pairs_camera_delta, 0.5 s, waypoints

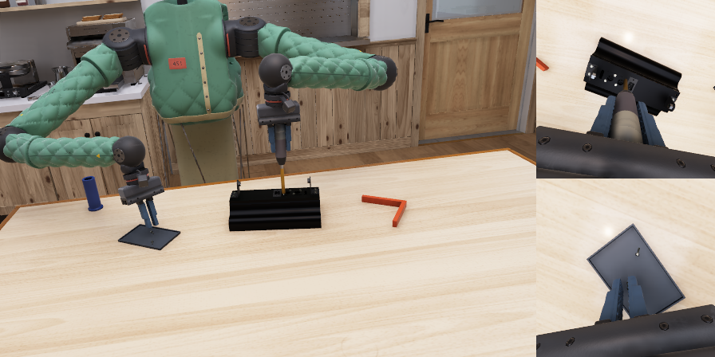R -330 125 1277, 25 95 20, -74 32 -59, 9. L 34 -88 1246, 7 92 39, -99 11 -7, 31. Base. Camera 635, -8 -92 -39

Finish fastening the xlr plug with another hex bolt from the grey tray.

R: position x=+0 y=+0 z=+0 grip=+1 | L: position x=+0 y=+7 z=+2 rotation rx=-0.3 ry=+0.3 rz=-0.6 grip=-10 | base forward=+0 left=+0 turn_left=+0.0
